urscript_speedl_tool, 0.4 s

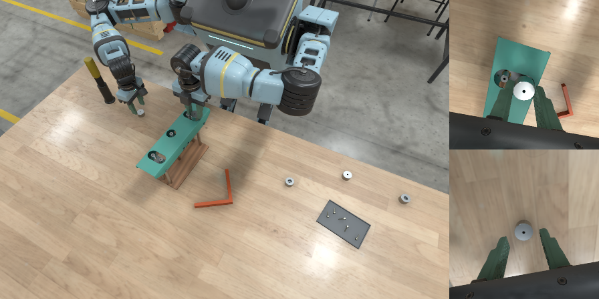R -380 849 766, 1 100 0, -39 0 -92, 46. L -117 702 605, -1 100 -2, 89 0 -46, 30. Base. Camera 901, -2 84 54, 100 2 0

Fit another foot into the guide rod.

speedl(in_tool([0.000, 0.000, 0.000, 0.00, 0.00, 0.00]), a=5) # right
rq_move(149) # right
speedl(in_tool([0.001, 0.001, 0.005, 0.01, -0.02, 0.00]), a=5) # left
rq_move(220) # left
set_base([0.000, 0.000, 0.000])
